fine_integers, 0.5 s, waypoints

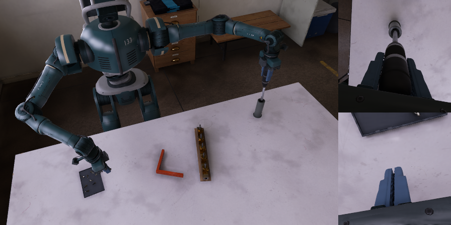R 479 -171 82, -1 24 -97, -100 -9 -1, 3. L 338 678 283, 1 3 -100, 100 0 1, 33. Base. Camera 1198 -37 1123, -67 17 -72, 29 96 -5
47941,-17120,8174,-21894,19949,2495,258,33818,67759,28349,-22174,-22097,-442,3342,0,0,0

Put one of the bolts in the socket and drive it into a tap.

43662,-6436,13593,-19991,17633,5671,0,35370,56139,30433,-25374,-20242,983,0,0,23,0
